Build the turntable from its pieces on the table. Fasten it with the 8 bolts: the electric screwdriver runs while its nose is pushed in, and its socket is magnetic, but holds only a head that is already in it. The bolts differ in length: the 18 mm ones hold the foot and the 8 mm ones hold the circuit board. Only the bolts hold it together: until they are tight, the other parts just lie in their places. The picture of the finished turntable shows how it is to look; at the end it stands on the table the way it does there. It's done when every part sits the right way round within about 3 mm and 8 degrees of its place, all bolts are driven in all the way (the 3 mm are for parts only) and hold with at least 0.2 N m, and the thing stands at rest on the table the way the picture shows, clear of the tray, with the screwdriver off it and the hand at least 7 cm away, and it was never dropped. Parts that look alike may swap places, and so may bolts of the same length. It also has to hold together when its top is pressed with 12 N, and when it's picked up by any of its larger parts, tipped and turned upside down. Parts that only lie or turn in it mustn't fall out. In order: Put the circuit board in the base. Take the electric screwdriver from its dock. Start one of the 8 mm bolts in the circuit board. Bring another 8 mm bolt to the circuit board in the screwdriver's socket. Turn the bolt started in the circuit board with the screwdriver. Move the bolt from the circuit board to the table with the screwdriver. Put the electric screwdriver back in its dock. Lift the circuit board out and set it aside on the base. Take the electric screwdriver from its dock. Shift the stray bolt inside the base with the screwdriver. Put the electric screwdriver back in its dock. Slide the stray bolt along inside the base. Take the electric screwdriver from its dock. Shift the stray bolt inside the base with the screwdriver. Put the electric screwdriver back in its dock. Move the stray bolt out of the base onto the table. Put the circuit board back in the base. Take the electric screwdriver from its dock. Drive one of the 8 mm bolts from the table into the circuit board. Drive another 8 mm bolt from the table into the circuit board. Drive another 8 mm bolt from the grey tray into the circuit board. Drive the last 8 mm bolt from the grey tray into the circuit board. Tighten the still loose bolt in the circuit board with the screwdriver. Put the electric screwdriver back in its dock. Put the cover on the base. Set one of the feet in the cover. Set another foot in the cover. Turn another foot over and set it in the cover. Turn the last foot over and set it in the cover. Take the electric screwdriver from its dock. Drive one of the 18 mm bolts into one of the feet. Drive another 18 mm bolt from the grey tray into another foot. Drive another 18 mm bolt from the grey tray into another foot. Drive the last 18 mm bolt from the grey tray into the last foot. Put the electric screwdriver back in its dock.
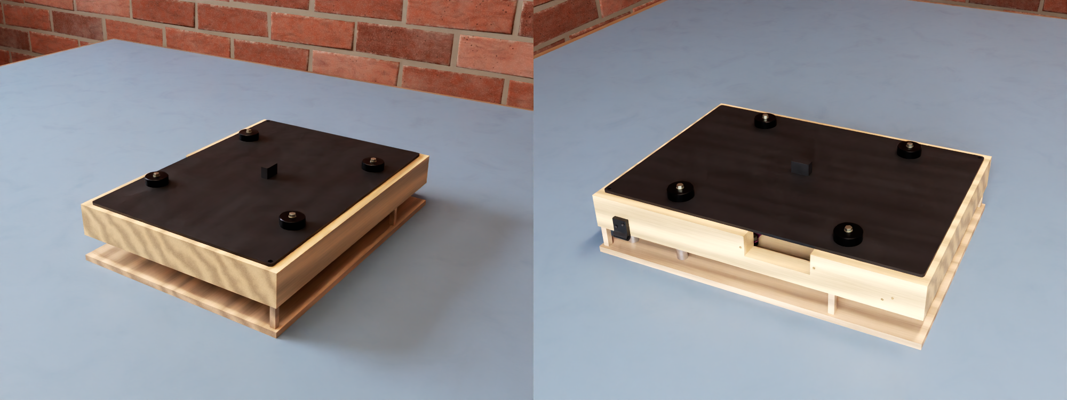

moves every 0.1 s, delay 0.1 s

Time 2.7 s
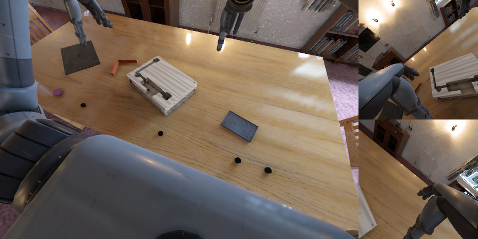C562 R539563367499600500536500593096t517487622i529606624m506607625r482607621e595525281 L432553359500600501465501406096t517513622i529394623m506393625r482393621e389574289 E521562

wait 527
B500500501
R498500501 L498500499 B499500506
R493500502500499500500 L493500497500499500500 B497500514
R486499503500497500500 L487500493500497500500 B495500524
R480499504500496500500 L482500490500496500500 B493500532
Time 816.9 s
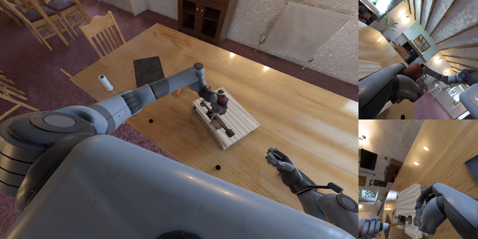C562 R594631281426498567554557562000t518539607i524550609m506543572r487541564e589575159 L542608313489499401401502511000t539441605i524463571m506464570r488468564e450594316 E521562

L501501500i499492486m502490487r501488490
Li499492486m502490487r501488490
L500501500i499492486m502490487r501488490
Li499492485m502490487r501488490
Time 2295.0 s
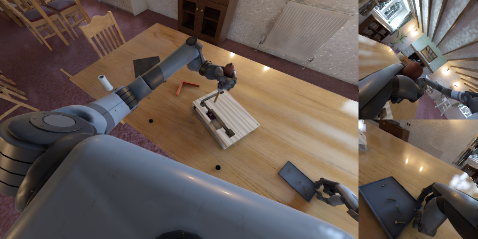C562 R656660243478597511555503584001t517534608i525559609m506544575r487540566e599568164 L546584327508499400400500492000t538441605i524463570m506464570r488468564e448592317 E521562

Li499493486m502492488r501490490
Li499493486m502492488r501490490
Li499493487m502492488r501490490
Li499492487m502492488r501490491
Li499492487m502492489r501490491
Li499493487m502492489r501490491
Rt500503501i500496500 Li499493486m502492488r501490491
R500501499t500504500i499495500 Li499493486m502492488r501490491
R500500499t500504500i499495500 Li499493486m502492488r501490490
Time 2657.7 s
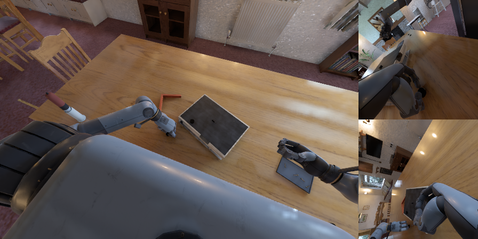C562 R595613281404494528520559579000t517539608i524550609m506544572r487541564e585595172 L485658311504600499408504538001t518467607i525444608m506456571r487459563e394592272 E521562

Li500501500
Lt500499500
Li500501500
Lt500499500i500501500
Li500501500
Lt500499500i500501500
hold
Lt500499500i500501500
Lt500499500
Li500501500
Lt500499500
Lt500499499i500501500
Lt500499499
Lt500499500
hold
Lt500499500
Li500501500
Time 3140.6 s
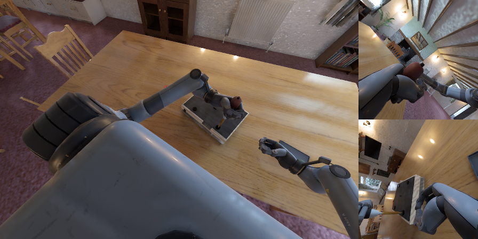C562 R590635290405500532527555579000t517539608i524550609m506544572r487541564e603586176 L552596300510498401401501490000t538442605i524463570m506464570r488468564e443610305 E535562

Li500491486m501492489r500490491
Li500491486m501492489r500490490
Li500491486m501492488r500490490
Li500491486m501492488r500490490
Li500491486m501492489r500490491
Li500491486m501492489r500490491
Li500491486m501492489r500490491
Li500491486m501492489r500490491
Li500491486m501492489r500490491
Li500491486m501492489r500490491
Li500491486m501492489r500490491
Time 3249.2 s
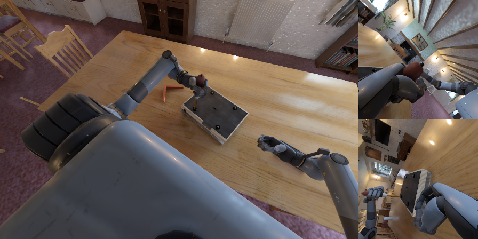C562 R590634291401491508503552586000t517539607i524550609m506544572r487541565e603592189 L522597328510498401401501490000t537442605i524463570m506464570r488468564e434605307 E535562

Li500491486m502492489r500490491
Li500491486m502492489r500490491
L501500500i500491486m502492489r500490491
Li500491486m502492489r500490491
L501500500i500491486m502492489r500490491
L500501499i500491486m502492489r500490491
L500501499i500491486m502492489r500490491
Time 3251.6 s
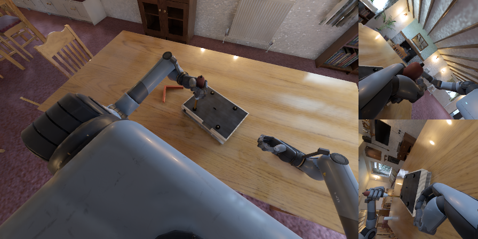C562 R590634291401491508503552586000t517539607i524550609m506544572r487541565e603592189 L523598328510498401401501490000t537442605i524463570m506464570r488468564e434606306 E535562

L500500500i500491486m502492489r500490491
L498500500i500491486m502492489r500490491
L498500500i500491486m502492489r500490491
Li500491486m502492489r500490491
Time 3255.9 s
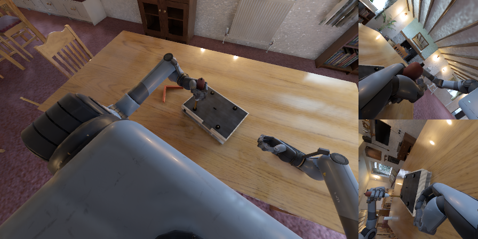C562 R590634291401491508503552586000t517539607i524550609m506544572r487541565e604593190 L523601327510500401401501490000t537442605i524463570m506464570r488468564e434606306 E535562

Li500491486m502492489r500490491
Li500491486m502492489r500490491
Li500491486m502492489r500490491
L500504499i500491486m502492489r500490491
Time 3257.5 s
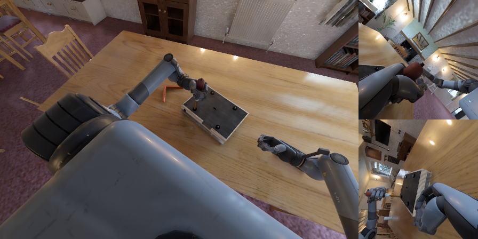C562 R590634291401491508503552586000t517539607i524550609m506544572r487541565e604592190 L523602327510500401401501490000t537442605i524463570m506464570r488468564e434606306 E535562

Li500491486m502492489r500490491
Li500491486m502492489r500490491
L500503500i500491486m502492489r500490491
Li500491486m502492489r500490491
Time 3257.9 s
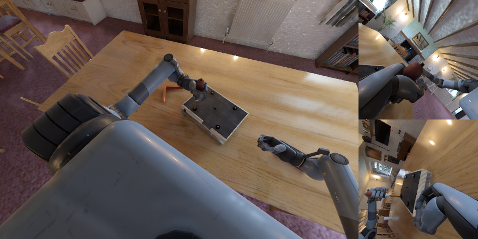C562 R590634291401491508503552586000t517539607i524550609m506544572r487541565e603592190 L523602327510501401401501490000t537442605i524463570m506464570r488468564e434606306 E535562

L500504500i500491486m502492489r500490491
Li500491486m502492489r500490491
Li500491486m502492489r500490491
Li500491486m502492489r500490491
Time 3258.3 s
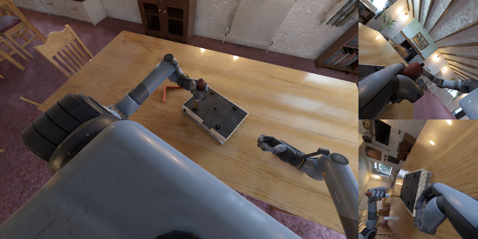C562 R590634291401491508503552586000t517539607i524550609m506544572r487541565e604593190 L523602327510500401401501490000t537442605i524463570m506464570r488468564e434606306 E535562

Li500491486m502492489r500490491
Li500491486m502492489r500490491
Li500491486m502492489r500490491
Li500491486m502492489r500490491
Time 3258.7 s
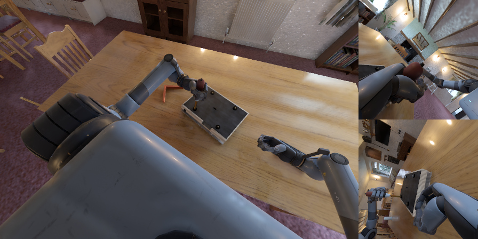C562 R590634291401491508503552586000t517539607i524550609m506544572r487541565e604592190 L523602327511500401401501489000t537442605i524463570m506464570r488468565e434606306 E535562

Li500491486m502493488r500490491
Li500491486m502493488r501491491
Li500491486m502493488r501491490
Li500492486m502493488r501491490
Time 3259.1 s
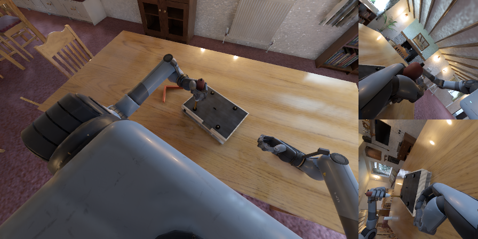C562 R590634291401491508503552586000t517539607i524550609m506544572r487541565e604592189 L523602327511500401401501489000t537442605i524463571m506464570r488467565e434606306 E535562

Li500491486m502493488r501491490
Li500491486m502493488r501490491
Li500491486m502493488r501490491
Li500491486m502493488r501490491e512511489
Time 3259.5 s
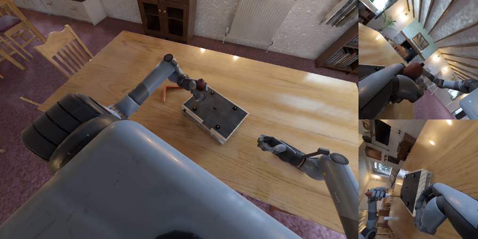C562 R590634291401491508503552586000t517539607i524550609m506544572r487541565e603592190 L523602327510500401401501490000t537442605i524463570m506464570r488468564e434606306 E535562

Li500491486m502492488r501490491
Li500491486m502492488r501490490
Li500491485m502492488r501490491
Li500492485m502492488r501490491
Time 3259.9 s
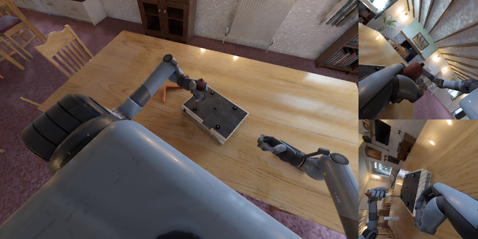C562 R590634291401491508503552586000t517539607i524550609m506544572r487541565e603592190 L523602327510500401401501490000t537442605i524463570m506464570r488468564e437609304 E535562

Li500491485m502492488r501490491
Li500491486m502492488r501490491
Li500491486m502492488r501490491
Li500491486m502492488r501490491
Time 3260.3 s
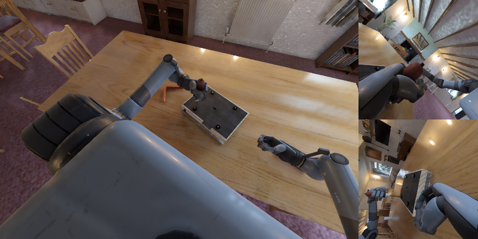C562 R590634291401491508503552586000t517539607i524550609m506544572r487541565e604592190 L523602327510500401401501490000t537442605i524463570m506464570r488468564e437609304 E535562

Li500491485m502492488r501490491
Li500491485m502492488r501490491
Li500491485m502492488r501490491
Li500491485m502492488r501490491
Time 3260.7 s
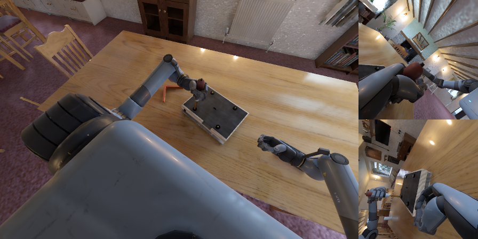C562 R590634291401491508503552586000t517539607i524550609m506544572r487541565e604592189 L523602327510500401401501490000t537442605i524463570m506464570r488468564e437609304 E535562

Li500491485m502492488r501490491
Li500491485m502492488r501490491
Li500491485m502492488r501490491
Li500491485m502492488r501490491
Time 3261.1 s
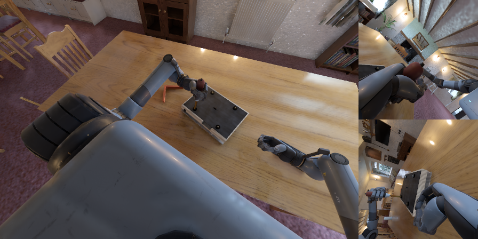C562 R590634291401491508503552586000t517539607i524550609m506544572r487541565e604592189 L523602327510500401401501490000t537442605i524463570m506464570r488468564e437609304 E535562

Li500491485m502492488r501490491
Li500491485m502492488r501490491
Li500491485m502492488r501490491
Li500491485m502492488r501490491
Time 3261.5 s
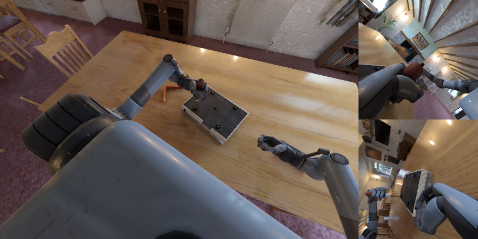C562 R590634291401491508503552586000t517539607i524550609m506544572r487541565e604592189 L523602327510500401401501490000t537442605i524463570m506464570r488468564e437609304 E535562

Li500491485m502492488r501490491
Li500491485m502492488r501490490
Li500491485m502492488r501490490
Li500491485m502492488r501490491
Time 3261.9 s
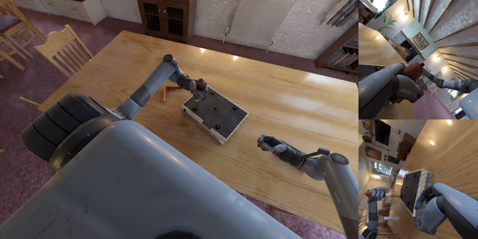C562 R590634291401491508503552586000t517539607i524550609m506544572r487541565e604592189 L523602327510500401401501490000t537442605i524463570m506464569r488468564e437609304 E535562

Li500491486m502492488r501490491
Li500491486m502492489r501490491
Li500491486m502492489r501490491
Li500491485m502492489r501490491
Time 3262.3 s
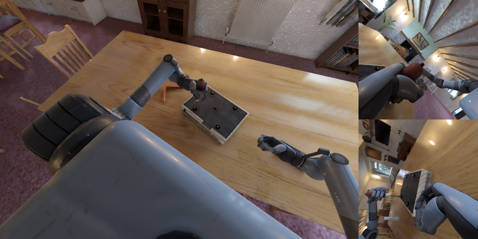C562 R590634291401491508503552586000t517539607i524550609m506544572r487541565e604592190 L523602327510500401401501490000t537442605i524463570m506464569r488468564e437609304 E535562

Li500491485m502492489r501490491
Li500491486m502492489r501490491
Li500491486m502492489r501490491
Li500491486m502492489r501490491
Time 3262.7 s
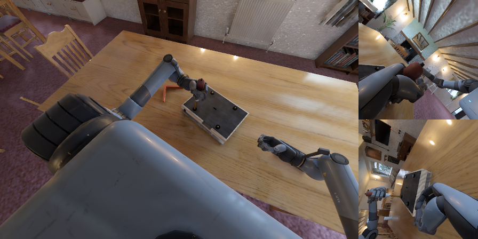C562 R590634291401491508503552586000t517539607i524550609m506544572r487541565e604592189 L523602327510500401401501490000t537442605i524463570m506464570r488468564e437609304 E535562

Li500491485m502492489r501490491
Li500491485m502492489r501490491
Li500491485m502492489r501490491
Li500491486m502492489r501490491
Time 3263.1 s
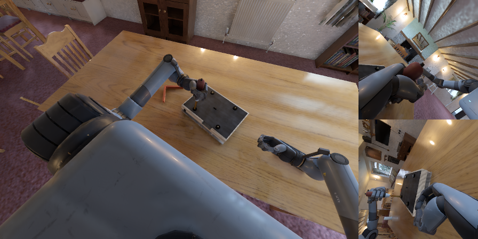C562 R590634291401491508503552586000t517539607i524550609m506544572r487541565e604592189 L523602327510500401401501490000t537442605i524463570m506464570r488468564e437609304 E535562

Li500491486m502492489r501490491
Li500491486m502492489r501490491
Li500491485m502492489r501490491
Li500491485m502492489r501490491
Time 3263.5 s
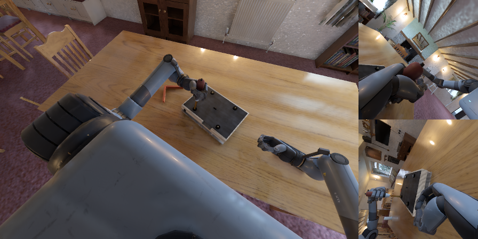C562 R590634291401491508503552586000t517539607i524550609m506544572r487541565e604592189 L523602327510500401401501490000t537442605i524463570m506464570r488468564e437609304 E535562

Li500491485m502492489r501490491
Li500491486m502492489r501490491
Li500491486m502492489r501490491
Li500491486m502492489r501490491
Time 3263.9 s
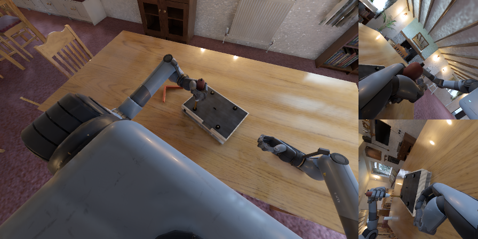C562 R590634291401491508503552586000t517539607i524550609m506544572r487541565e604592189 L523602327510500401401501490000t537442605i524463570m506464570r488468564e437609304 E535562

Li500491485m502492489r501490491
Li500491485m502492489r501490491
Li500491485m502492489r501490491
Li500491486m502492489r501490491
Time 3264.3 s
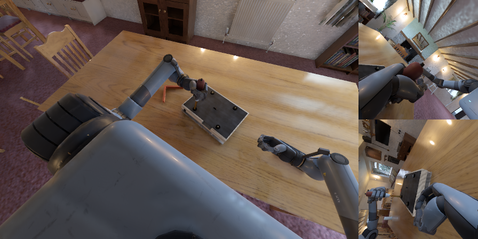C562 R590634291401491508503552586000t517539607i524550609m506544572r487541565e604592189 L523602327510500401401501490000t537442605i524463570m506464570r488468564e437609304 E535562

Li500491486m502492489r501490491
Li500491486m502492489r501490491
Li500491485m502492489r501490491
Li500491485m502492489r501490491
Li500491485m502492489r501490491
Li500491486m502492489r501490491
Li500491486m502492489r501490491
Li500491486m502492489r501490491
Li500491485m502492489r501490491
Li500491485m502492489r501490491
Li500491485m502492489r501490491
Li500491486m502492489r501490491
Li500491486m502492489r501490491
Li500491486m502492489r501490491
Li500491485m502492489r501490491
Li500491485m502492489r501490491
Li500491485m502492489r501490491
Li500491486m502492489r501490491
Li500491486m502492489r500490491
Li500491486m502492489r500490492
Li500491485m502492489r500490492
Li500491485m502492489r500490491
Li500491485m502492489r501490491
Li500491485m502492489r501490491
Li500491486m502492489r501490491
Li500491486m502492489r501490491
Li500491485m502492488r501490491
Li500491485m502492488r501490491
Li500491485m502492489r501490491
Li500491486m502492489r501490491
Li500491486m502492489r501490491
Li500491485m502492488r501490491
Li500491485m502492488r501490491
Li500491485m502492488r501490491
Li500491486m502492489r501490491
Li500491486m502492489r501490491
Li500491486m502492489r501490491
Li500491485m502492488r501490491
Li500491485m502492488r501490491
Li500491485m502492489r501490491
Li500491486m502492489r501490491
Li500491486m502492489r501490491
Li500491485m502492489r501490491
Li500491485m502492488r501490491
Li500491485m502492488r501490491
Li500491486m502492489r501490491
Li500491486m502492489r501490491
Li500491486m502492489r501490491
Li500491485m502492489r501490491
Li500491485m502492488r501490491
Li500491485m502492488r501490491
Li500491486m502492489r501490491
Li500491486m502492489r501490491
Li500491486m502492489r501490491
Li500491485m502492489r501490491
Li500491485m502492488r501490491
Li500491485m502492488r501490491
Li500491486m502492489r501490491
Li500491486m502492489r501490491
Li500491486m502492489r501490491
Li500491485m502492489r501490491
Li500491485m502492488r501490491
Li500491485m502492488r501490491
Li500491486m502492489r501490491
Li500491486m502492489r501490491
Li500491486m502492489r501490491
Li500491485m502492489r501490491
Li500491485m502492488r501490491
Li500491485m502492488r501490491
Li500491486m502492489r501490491
Li500491486m502492489r501490491
Li500491486m502492489r501490491
Li500491485m502492489r501490491
Li500491485m502492489r501490491
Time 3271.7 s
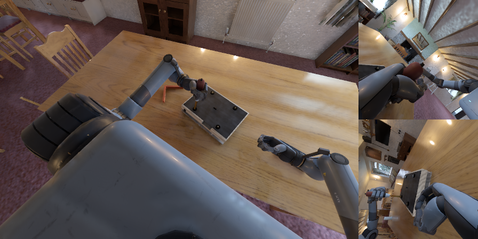C562 R590634291401491508503552586000t517539607i524550609m506544572r487541565e604592189 L523602327510500401401501490000t537442605i524463570m506464570r488468564e437609304 E535562

Li500491485m502492489r501490491
Li500491486m502492489r501490491
Li500491486m502492488r501490491
Li500491485m502492488r501490491
Li500491485m502492489r501490491
Li500491485m502492489r501490491
Li500491486m502492489r501490491
Li500491486m502492489r501490491
Li500491486m502492488r501490491
Li500491485m502492488r501490491
Li500491485m502492489r501490491
R503498497 Li500491485m502492489r501490491
R508495493 L499501501i500491486m502492489r501490490
